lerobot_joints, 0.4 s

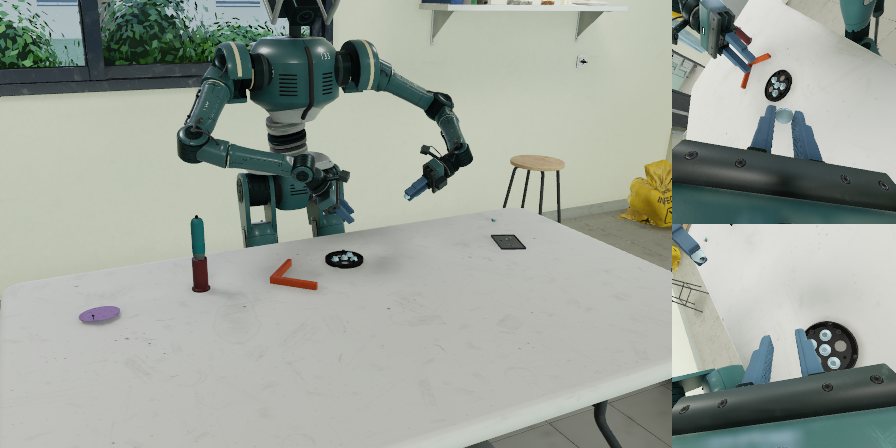R joints 54 35 -84 100 -97 43 -4, 398 15 897, -1 68 -73, 84 -39 -37, 28. L joints 12 65 -37 97 -54 63 -154, 364 237 923, -1 -86 -51, -52 44 -74, 21. Torso joints 491. Base. Camera 1935 -759 1491, -85 40 -34, 43 90 1
{"right_j1.pos": 53.8, "right_j2.pos": 34.6, "right_j3.pos": -84.3, "right_j4.pos": 99.6, "right_j5.pos": -97.1, "right_j6.pos": 42.8, "right_j7.pos": -4.1, "right_grip.pos": 26, "left_j1.pos": 12.4, "left_j2.pos": 64.8, "left_j3.pos": -36.6, "left_j4.pos": 96.5, "left_j5.pos": -54.4, "left_j6.pos": 62.9, "left_j7.pos": -154.2, "left_grip.pos": 19, "t1.pos": 490.8, "forward.pos": 0.0, "left.pos": 0.0, "turn_left.pos": 0.0}

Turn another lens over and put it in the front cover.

{"right_j1.pos": 37.7, "right_j2.pos": 35.4, "right_j3.pos": -67.7, "right_j4.pos": 98.3, "right_j5.pos": -66.4, "right_j6.pos": 35.5, "right_j7.pos": -40.6, "right_grip.pos": 26, "left_j1.pos": 12.8, "left_j2.pos": 52.7, "left_j3.pos": -34.2, "left_j4.pos": 95.5, "left_j5.pos": -45.9, "left_j6.pos": 63.4, "left_j7.pos": -155.8, "left_grip.pos": 15, "t1.pos": 490.9, "forward.pos": -0.1, "left.pos": -0.1, "turn_left.pos": 0.0}
